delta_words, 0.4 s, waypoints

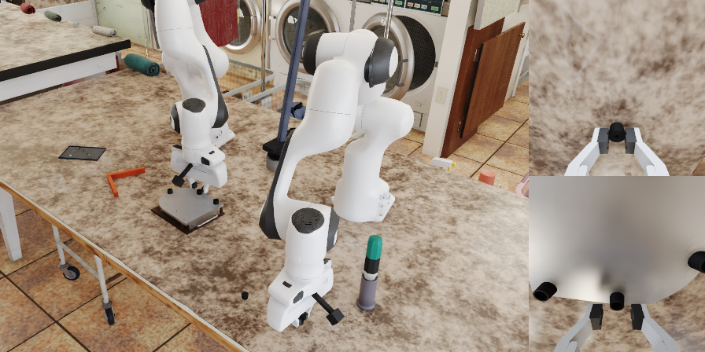R -194 861 1397, 1 100 0, -83 0 55, 30. L 99 898 878, 0 100 0, -67 0 -74, 17. Camera 924, 1 51 86, 100 -2 0

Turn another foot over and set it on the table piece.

R left 33 up 110 near 67 tipnear 6 cw 3 tipright 7 L left 80 up 71 away 86 tipaway 15 ccw 1 tipleft 18 close 16
